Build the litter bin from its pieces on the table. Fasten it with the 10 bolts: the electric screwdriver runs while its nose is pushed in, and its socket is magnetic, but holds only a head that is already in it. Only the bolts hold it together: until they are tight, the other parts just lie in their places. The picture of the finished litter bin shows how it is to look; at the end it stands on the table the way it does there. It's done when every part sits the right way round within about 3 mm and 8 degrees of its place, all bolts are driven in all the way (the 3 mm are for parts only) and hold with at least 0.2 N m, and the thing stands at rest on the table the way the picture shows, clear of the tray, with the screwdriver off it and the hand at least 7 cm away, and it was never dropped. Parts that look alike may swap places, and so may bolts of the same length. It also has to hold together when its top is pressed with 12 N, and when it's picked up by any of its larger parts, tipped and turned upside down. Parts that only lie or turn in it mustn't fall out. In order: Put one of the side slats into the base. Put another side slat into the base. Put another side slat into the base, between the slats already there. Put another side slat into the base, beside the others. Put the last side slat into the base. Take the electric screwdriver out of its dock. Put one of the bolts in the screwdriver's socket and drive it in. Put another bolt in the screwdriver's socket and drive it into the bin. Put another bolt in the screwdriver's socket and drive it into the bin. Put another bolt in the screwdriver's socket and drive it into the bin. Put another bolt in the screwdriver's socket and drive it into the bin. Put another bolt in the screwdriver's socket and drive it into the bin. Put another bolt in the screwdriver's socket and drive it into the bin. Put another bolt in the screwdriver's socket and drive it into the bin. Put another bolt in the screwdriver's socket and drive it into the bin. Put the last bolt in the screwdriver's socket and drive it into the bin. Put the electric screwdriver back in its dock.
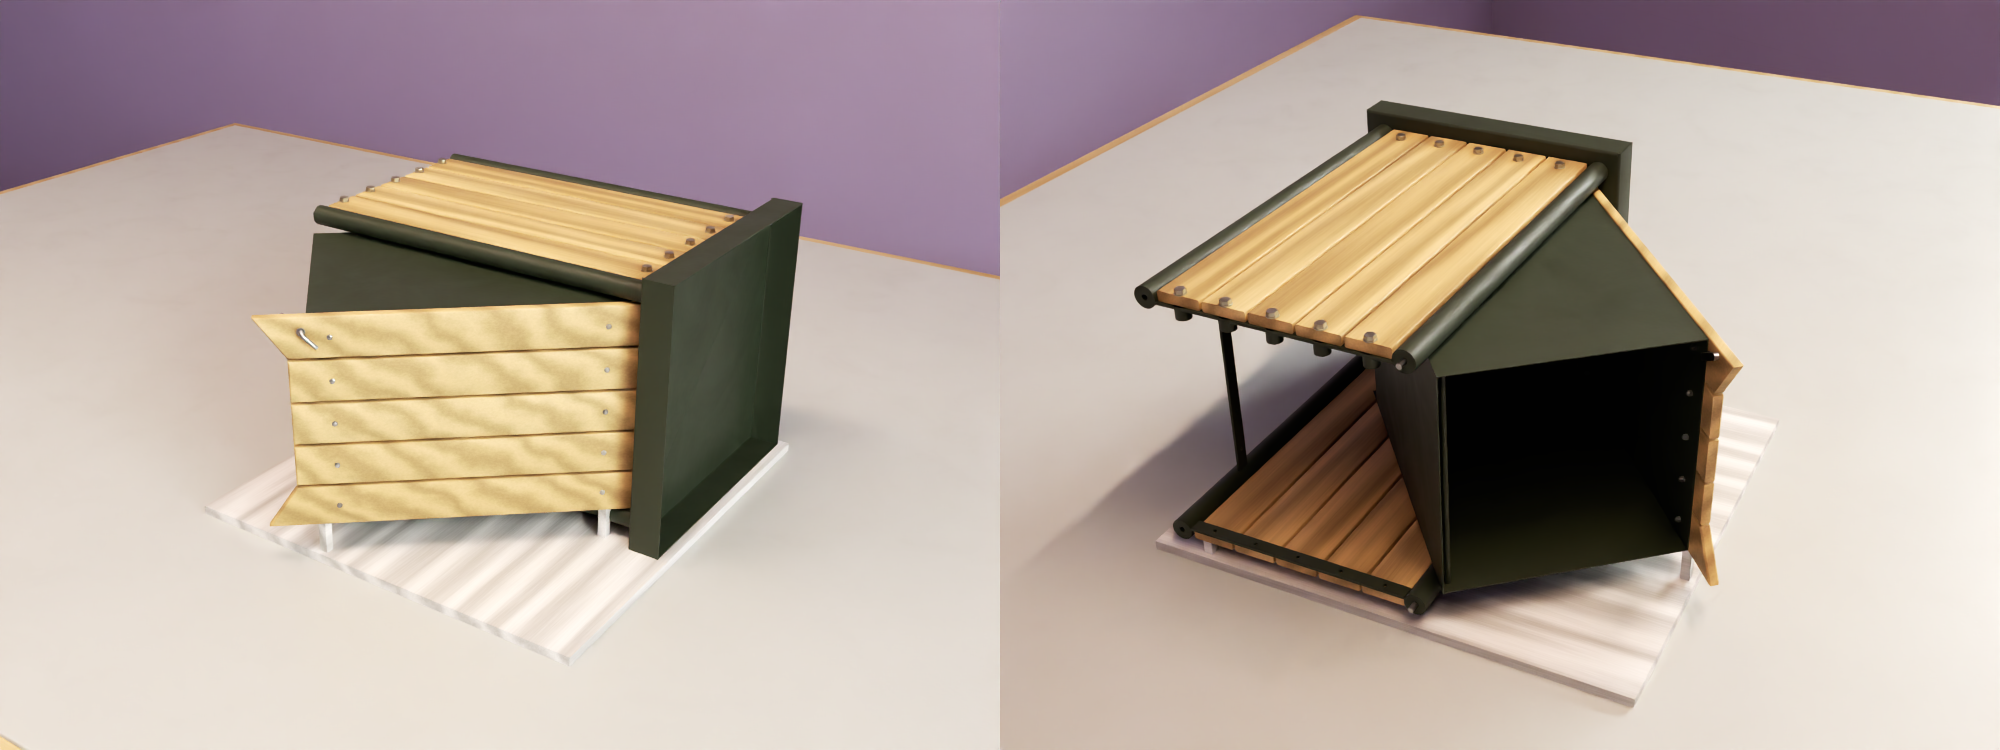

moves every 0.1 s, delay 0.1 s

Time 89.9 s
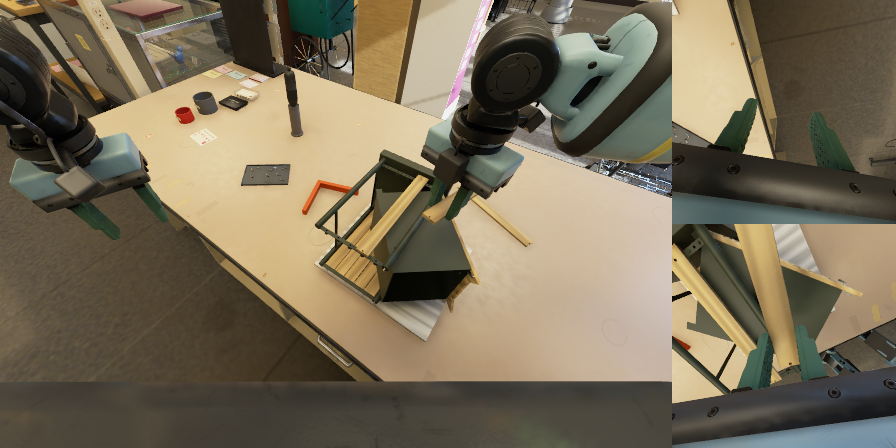C552 R541580321501600500561499421025e610532289 L425577310500600500413500450056e366535262 E500552

R453499511501487500500
R455500509500487500500
R463502507500490500500
R475500506501493501500
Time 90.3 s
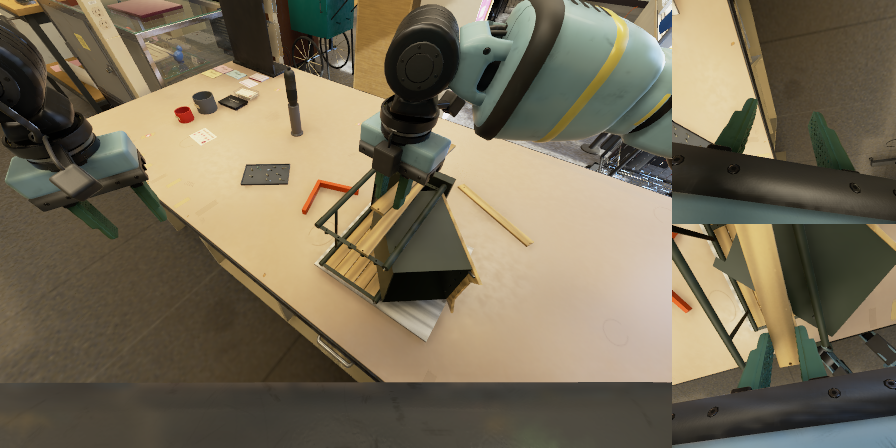C552 R520579326501600500576500435025e591530298 L425576309500600500413500450056e366535262 E500552

R487498504501496501500
R495499502
hold
hold
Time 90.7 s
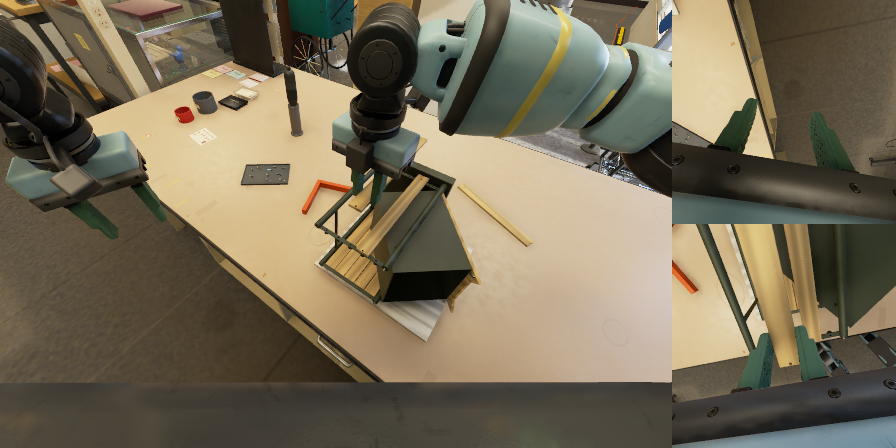C552 R513579328500600501580500440025e584531300 L425576309500600500413500450056e366535262 E500552

hold
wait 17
R498503499
R494508498e496500501
R489516496499500500500
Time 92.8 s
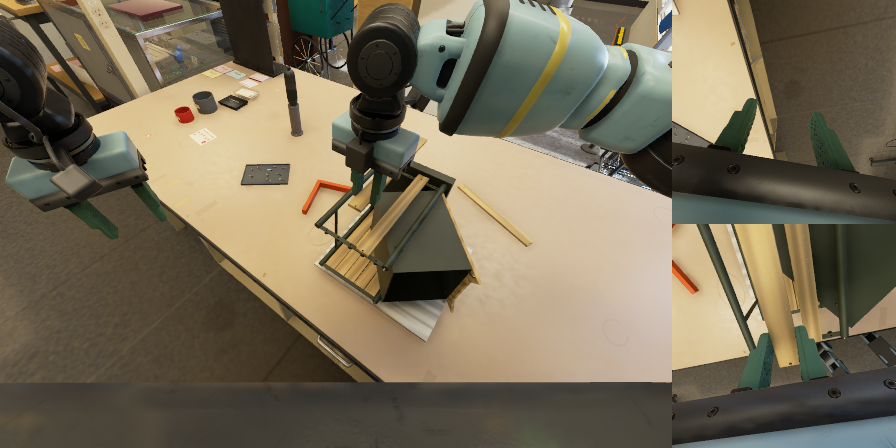C552 R512580327500600501580501440025e583531301 L425576309500600500413500450056e366535262 E500552

R484523495
R485524495
R490518496
R495513498
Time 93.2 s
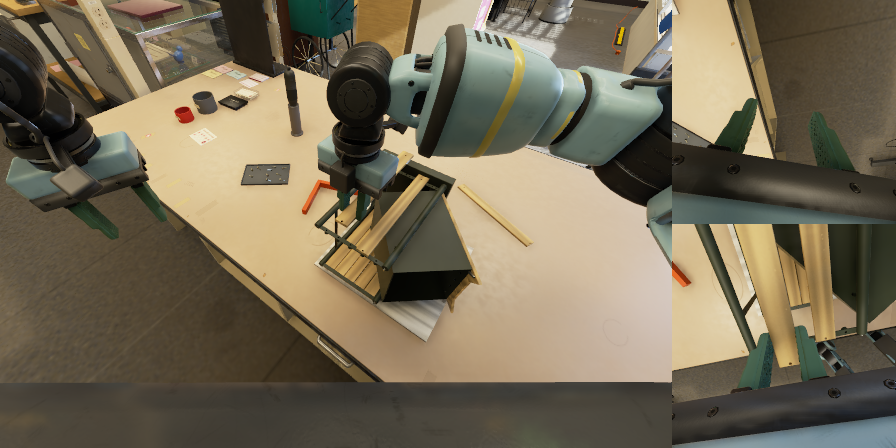C552 R507588326500600500580500440025e580535302 L425576309500600500413500450056e366535262 E500552

R498511500
R500510502501500500500
R500509502
R500509502501500499500
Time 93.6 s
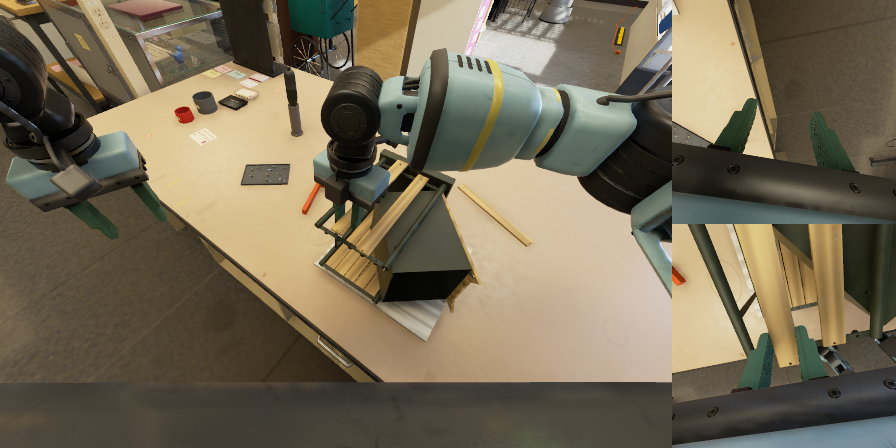C552 R505594325500600500580500440025e579538302 L425576310500600500413500450056e366535262 E500552

R501509502
R501507501
R501504501499499501500
R500501500
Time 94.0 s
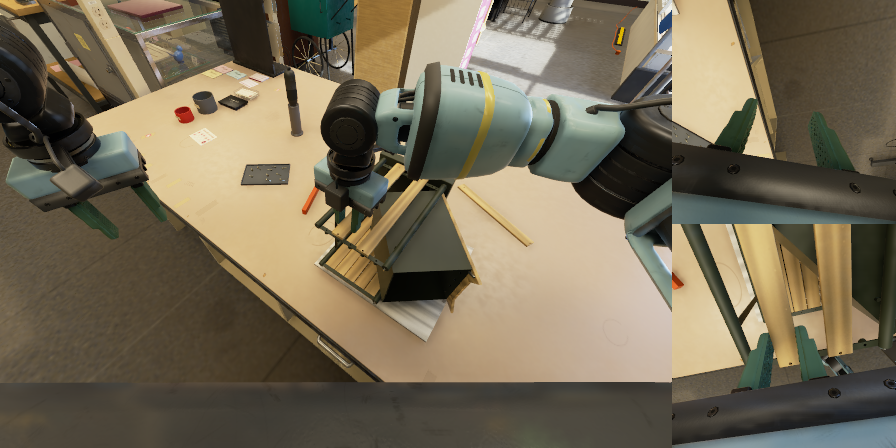C552 R506598326501600501580500440025e578540302 L425576310500600500413500450056e366535262 E500552

R500500500499501501500
hold
R501500501499501501500
R501500501499500501500
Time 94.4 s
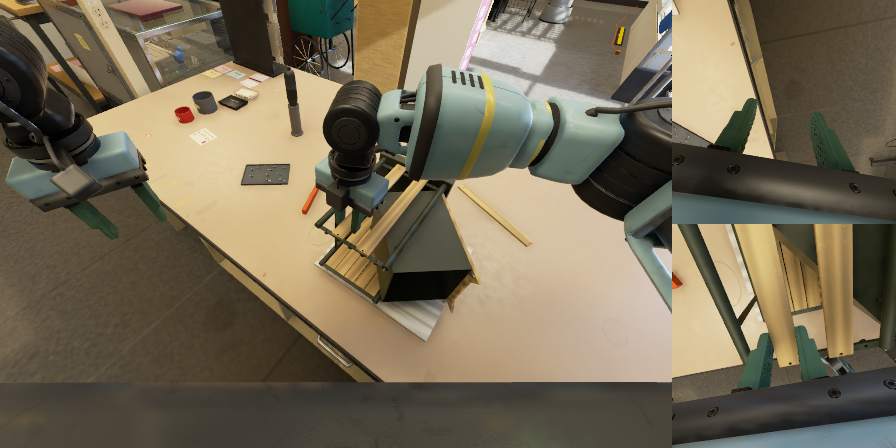C552 R506598326500600500580500440025e579540302 L425576310500600500413500450056e366535262 E500552

R501500502499499500500
R501500501
hold
hold
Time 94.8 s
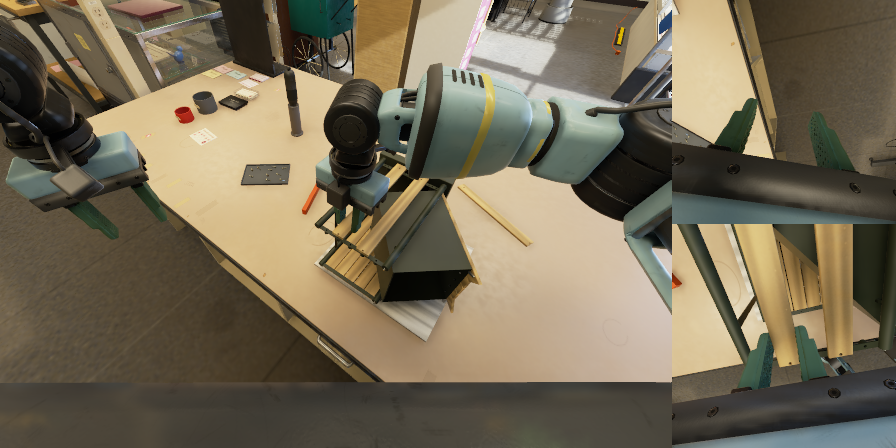C552 R506597326499600499580500440025e579540302 L425576310500600500413500450056e366535262 E500552

R500500500
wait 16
R499500499
R499500499499500501500
R499500499499501501500
Re501497500
hold
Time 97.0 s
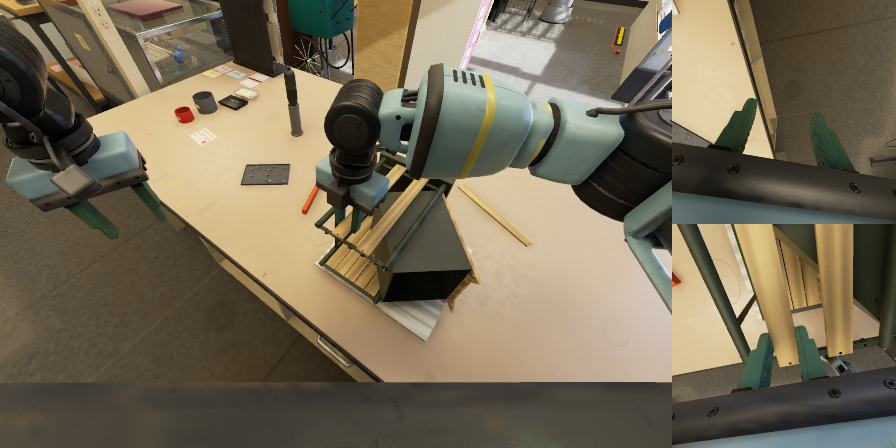C552 R506597326499600498580500440025e579540302 L425576310500600500413500450056e366535262 E500552

hold
R500500500499501501500
hold
hold
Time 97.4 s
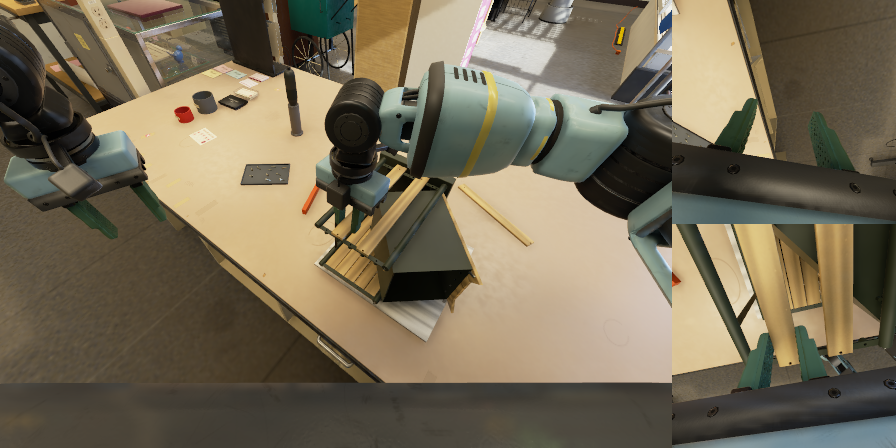C552 R505597326498600498580500440025e579539302 L425576309500600500413500450056e366535262 E500552

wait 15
R501500500500500500500
R501500500499499500500
hold
R500501500499501501500
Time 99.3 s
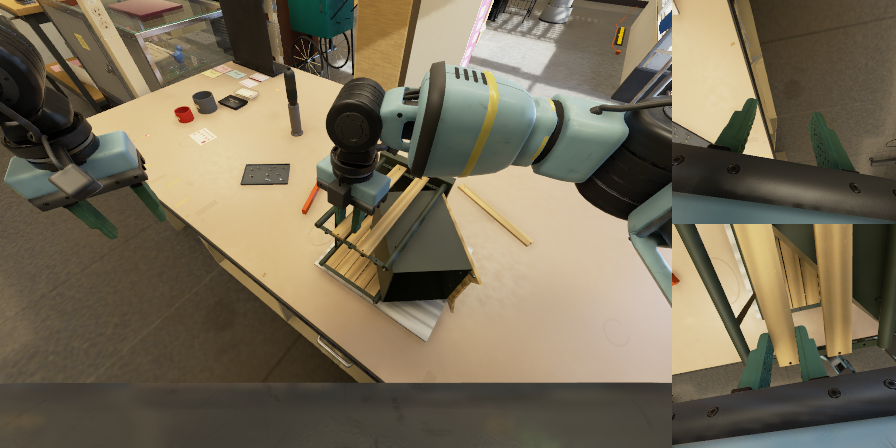C552 R506597326498600497580500440025e579539302 L425576309500600500413500450056e366535262 E500552

hold
hold
R500500500499500500500
hold
hold
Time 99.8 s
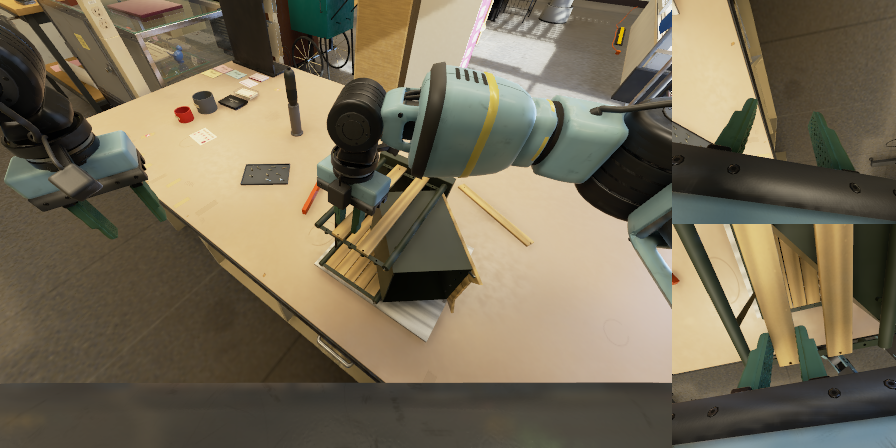C552 R506597326498600497580500440025e579540302 L425576309500600500413500450056e366535262 E500552

hold
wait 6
R500501500500499501515
R500501500500499501508
hold
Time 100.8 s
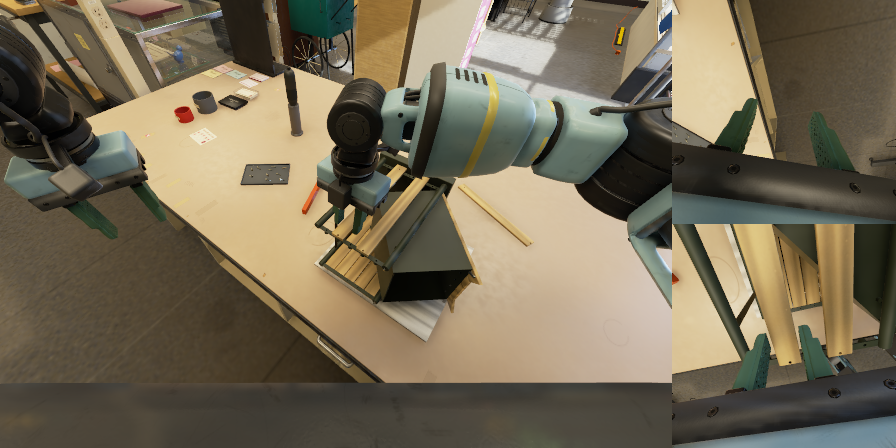C552 R506598326497600497580500440036e579540302 L425576309500600500413500450056e366535262 E500552

hold
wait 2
R500498500
R501493500
R502486501500500500504
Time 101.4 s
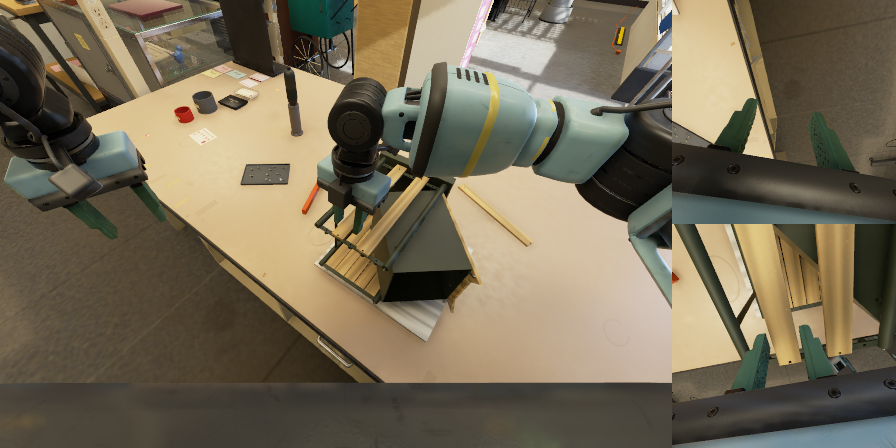C552 R506597326497600497580500440033e580540302 L425576309500600500413500450056e366535262 E500552

R505479506
R510474513500500499511
R518472522501500499500
R524472529501500499508
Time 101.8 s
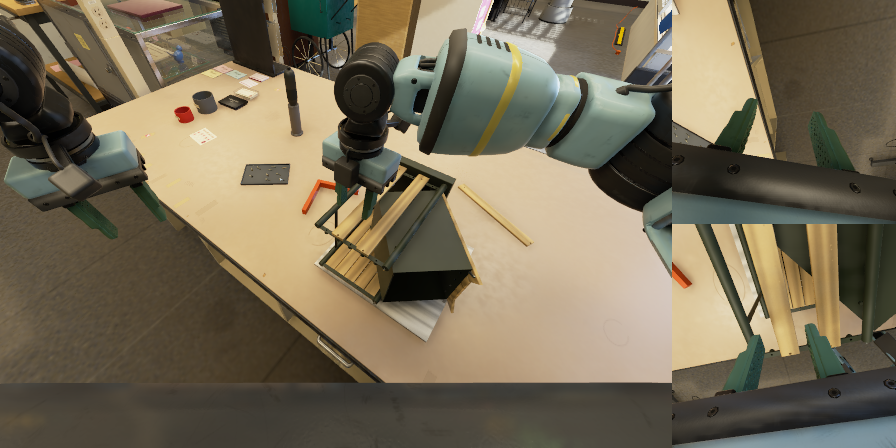C552 R509587330498600497580500440045e581536302 L425576309500600500413500450056e366535262 E500552

R526470531501500499500e506482497
R526470530501500499508 Le500498499
R526470528502501499500e502484497
R525470527502500499507
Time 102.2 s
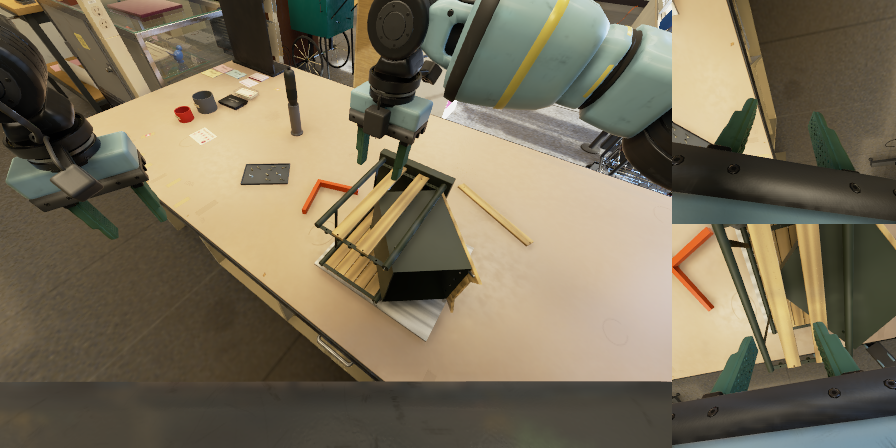C552 R520575344499600499580500440061e583530301 L425576310500600500413500450056e366536262 E500552

R525476526
R521472526502500499500
R516481518
R511490511
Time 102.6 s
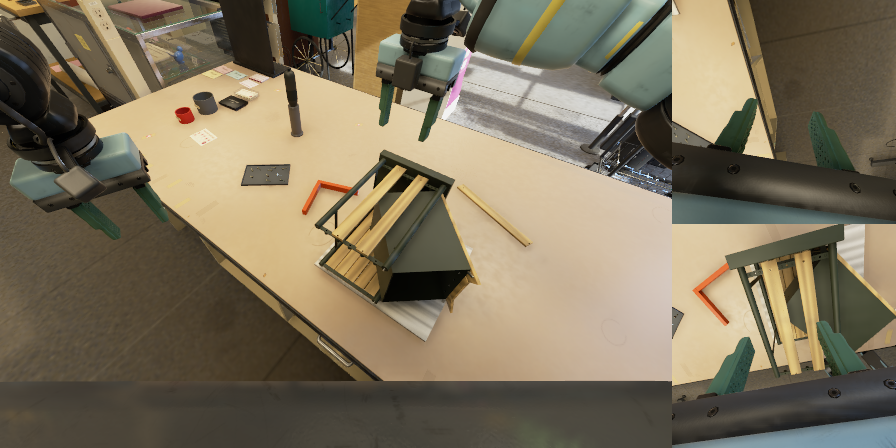C552 R530563355500600500580500440068e582524300 L425577310500600500413500450056e366536262 E500552

R506496505
R502499501500500500505
hold
R500500500500500500497
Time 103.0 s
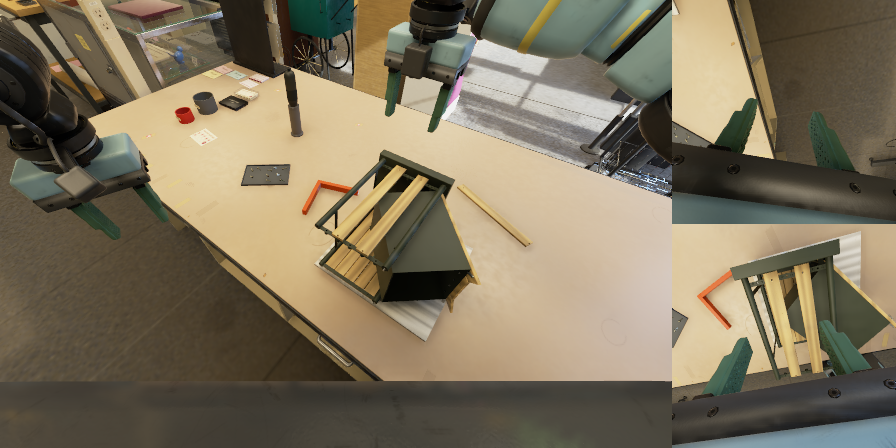C552 R533561357500600500580500440073e582523300 L425577310500600500413500450056e366536262 E500552

hold
hold
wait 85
R502502500500502500500
R508505500500505500500
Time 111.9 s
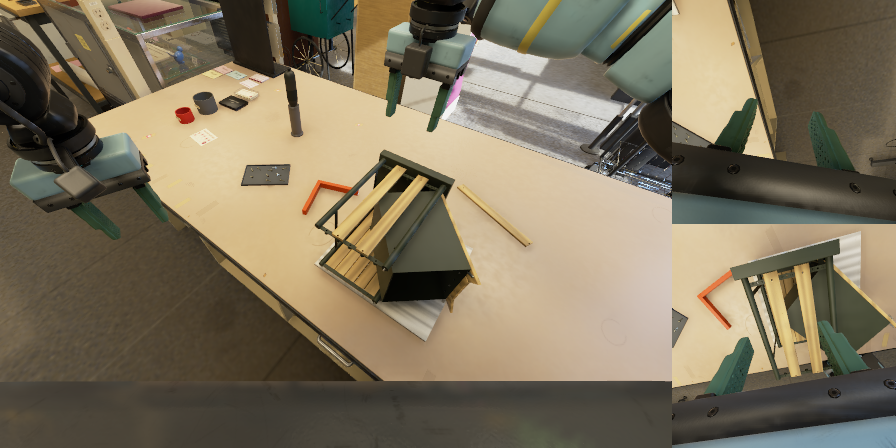C552 R533561357500600500580500440070e582523300 L425577310500600500413500450056e366536262 E500552

R518511500500511500503
R529518500500518500500
R536523499500523500494e530509492
R539524498500526500500
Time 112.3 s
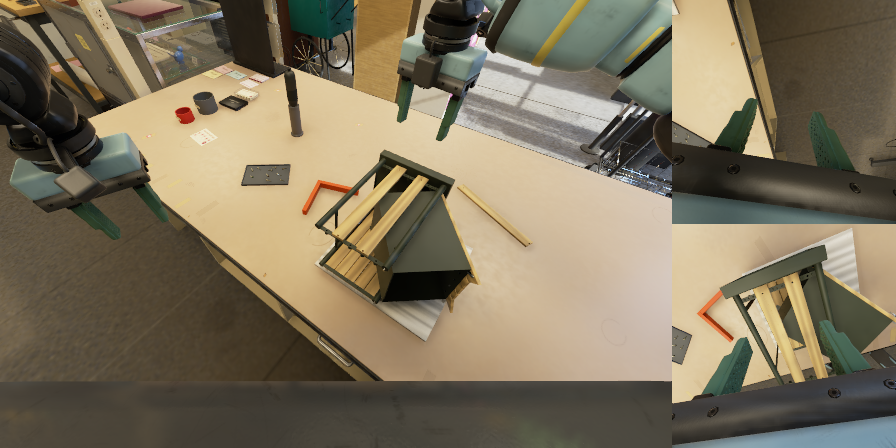C552 R542567357500600501566500425073e592527297 L425577310500600500413500450056e366536262 E500552

R540524497500527500495
R541526498500527500500
R543527499500527500500
R544527498499527500500e526510486
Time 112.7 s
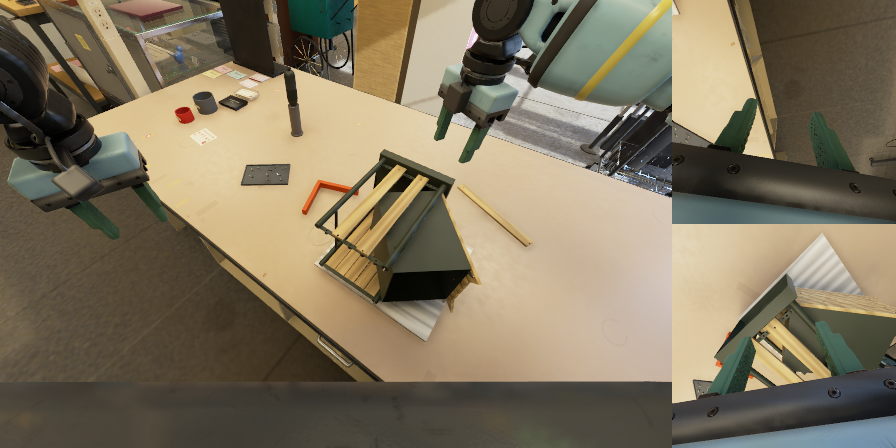C552 R560578355500600501530500405066e605532292 L425576310500600500413500450056e366536262 E500552

R544526496499527500497
R543526496500527499507
R543526496500527499500
R543524497500527500500
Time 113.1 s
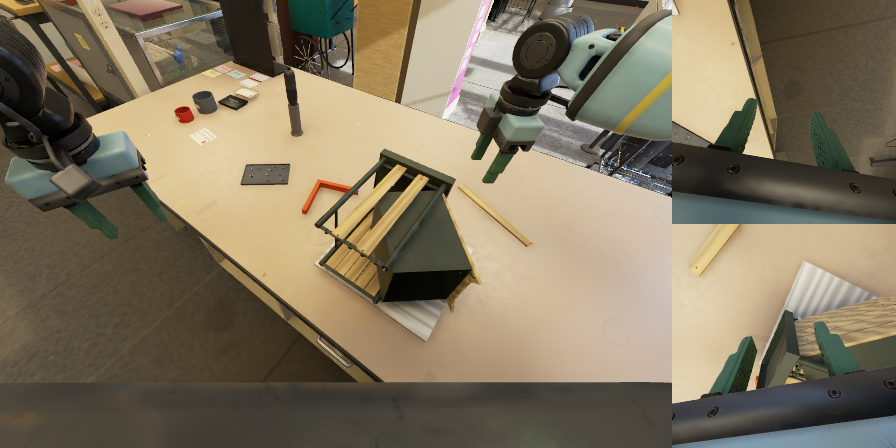C552 R577588354501600500494500400063e613535287 L425576309500600500413500450056e366536262 E500552

R543522498500527500497
R542522498500527500500e514506487
R543523498500527500496 Le500496499
R543524498500527500500
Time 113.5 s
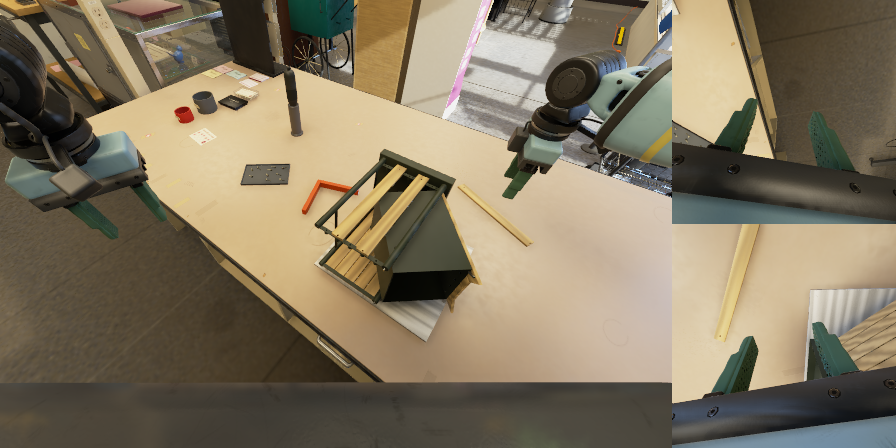C552 R595599353500600499454500411060e621540281 L425576309500600500413500450056e366536262 E500552

R542525498500527499500
R540528498500527499500
R534527499501524500500
R525528499501517500500
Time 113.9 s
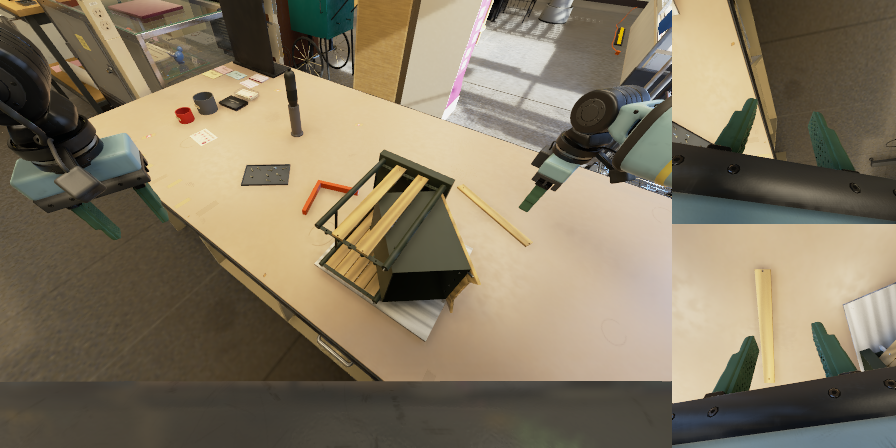C552 R614611352501600499422500438058e624545278 L425577310500600500413500450056e366535262 E500552

R515527499500509500503
R506523499500504500500
R501515500
R500506500500500499495
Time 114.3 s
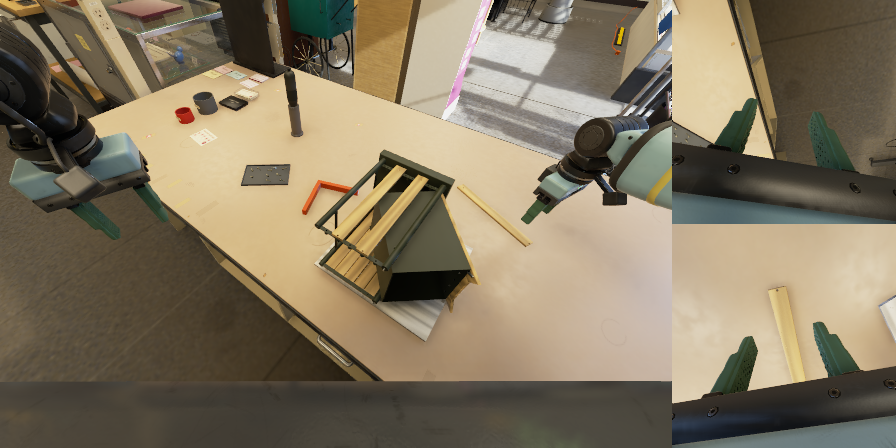C552 R621622352500600499412499452061e623550277 L425577310500600500413500450056e366535262 E500552

R500502500
hold
hold
hold
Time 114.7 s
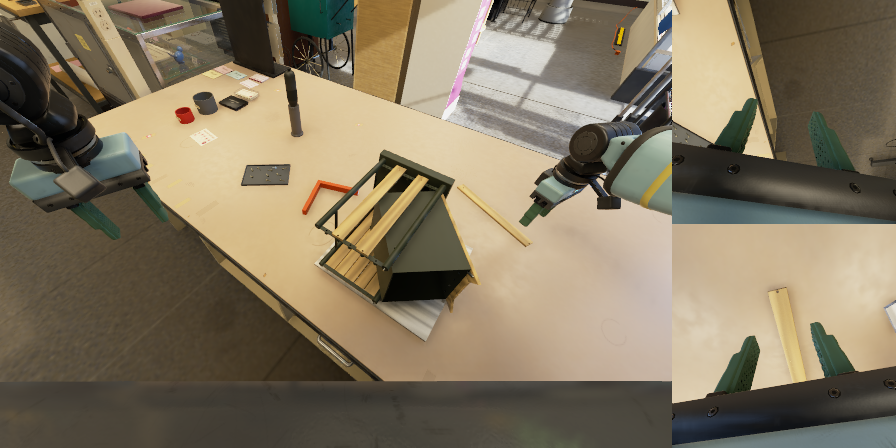C552 R621624352501600499412500452056e623551278 L425577310500600500413500450056e366535262 E500552

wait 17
R500500500500500500496
R500503500
R501509500500500500488
R501518500
R500527500500500500496
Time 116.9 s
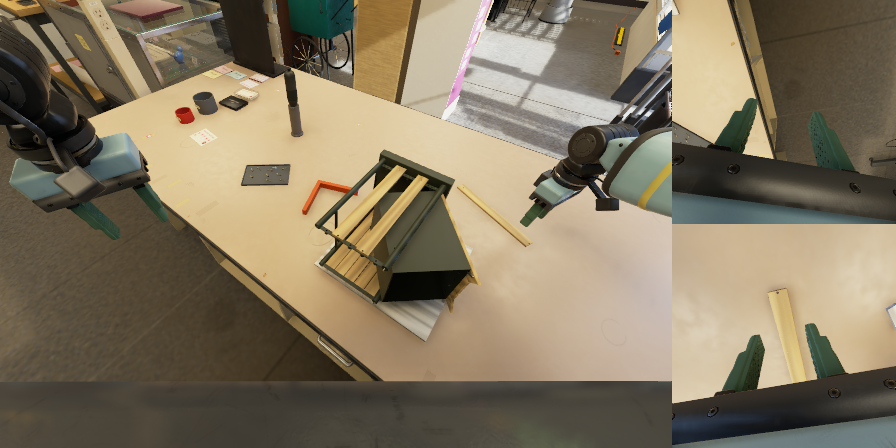C552 R622627352501600499412500452042e622553278 L425577310500600500413500450056e366535262 E500552

R499527500
R499519500
R500513500
R500511499
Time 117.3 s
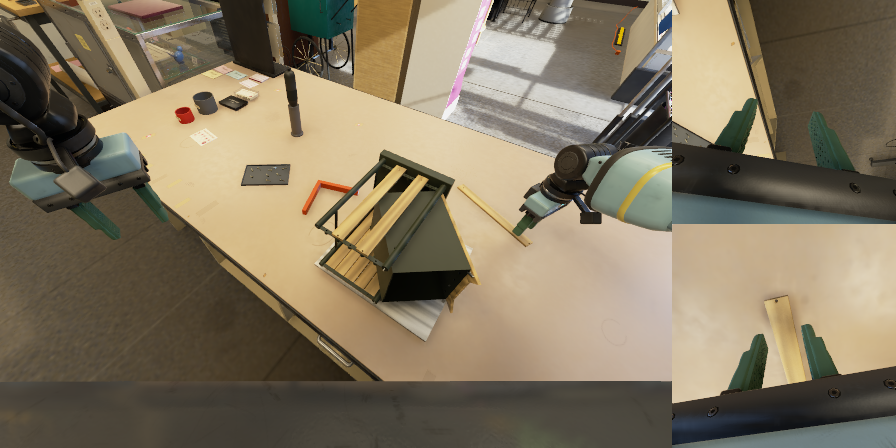C552 R621636352501600499412500452038e620557279 L425577310500600500413500450056e366535262 E500552

R501509500e500501501
R501508500
R500505500
hold
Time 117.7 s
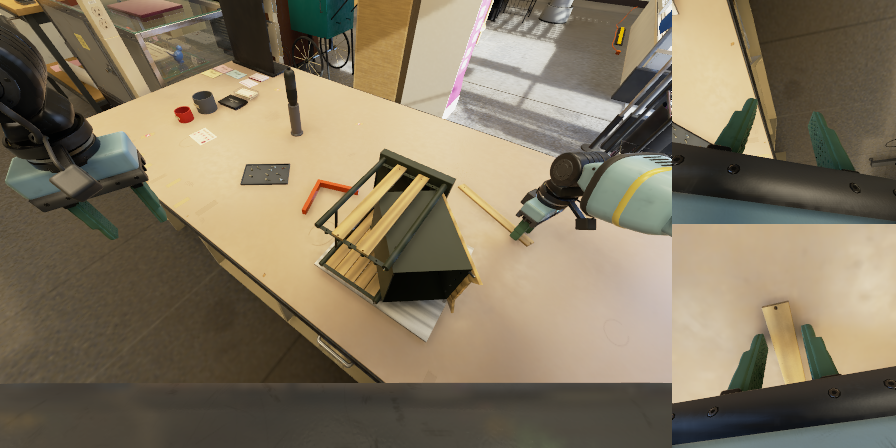C552 R622639351501600499412500452038e619558280 L425576309500600499413499450056e366535262 E500552

hold
R500500500500500500481
hold
hold
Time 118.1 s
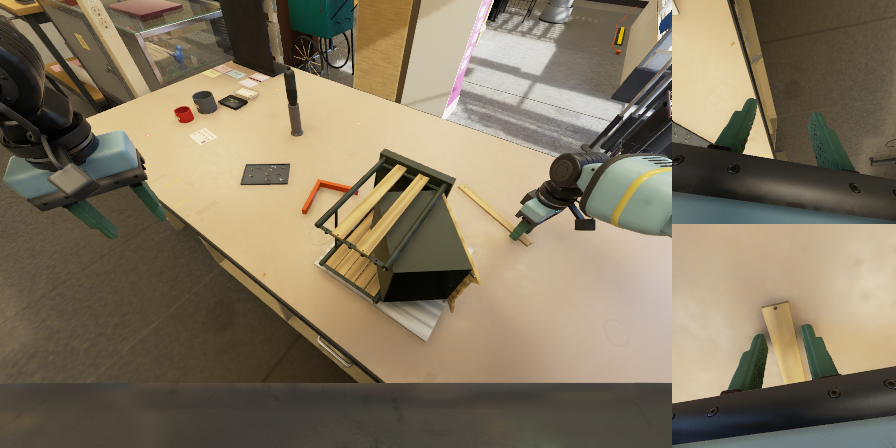C552 R622639351501600499412500452027e619558280 L425576309500600500413500450056e366535262 E500552

hold
R500500500500500500490
R500500500500500500490
R500500500500500500490
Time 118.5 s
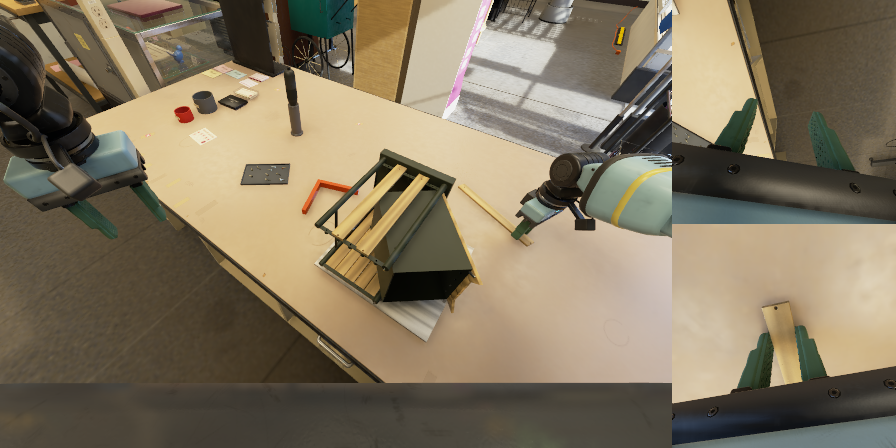C552 R622639351501600499412500452025e619558280 L425576309500600500413500450056e366535262 E500552

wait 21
R500497500
R500492500
R500483500
R498473499
R492467499500502501500
